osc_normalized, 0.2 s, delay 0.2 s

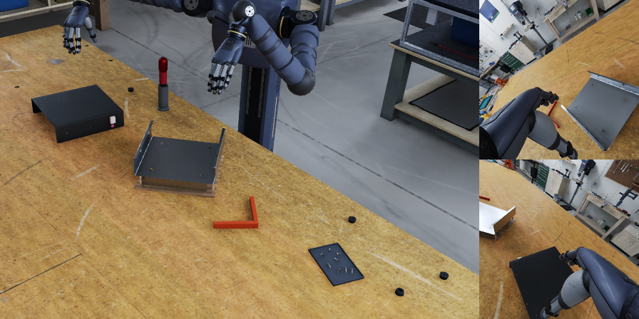R 487 -449 259, 0 24 -97, 100 9 3, 96, tips 15 -12 123, 21 106 124, 4 106 125, -13 107 122, -28 104 102. L 591 151 319, -1 0 -100, -100 1 1, 96, tips 15 12 123, 21 -106 124, 4 -106 125, -13 -107 122, -28 -104 102. Base. Camera 2117 900 1152, -77 -33 -55, -44 90 6

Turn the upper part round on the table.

[0.159, 0.246, -0.102, 0.041, -0.028, 0.250, -1.00, 0.000, 0.000, 0.000, 0.000, 0.000, 0.000, 0.000, 0.000, 0.000, 0.000, 0.000, 0.000, 0.000, 0.000, 0.000, 0.000, 0.000, 0.000, 0.000, 0.000, 0.000, -1.00, 0.000, 0.000, 0.000, 0.000, 0.000, 0.000, 0.000, 0.000, 0.000, 0.000, 0.000, 0.000, 0.000, 0.000, 0.000, 0.000, 0.000, 0.000]
